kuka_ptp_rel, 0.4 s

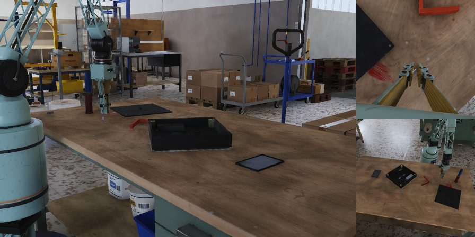R joints 22 29 131 0 20 80, 544 -210 57, 0 0 -100, -98 21 0, 12. Torso joints 5. Base. Camera -1205 -882 419, 96 15 -22, 16 -99 0

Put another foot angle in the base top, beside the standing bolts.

PTP_REL {A1 0.26, A2 0.21, A3 0.70, A4 -0.21, A5 -0.85, A6 16.27}
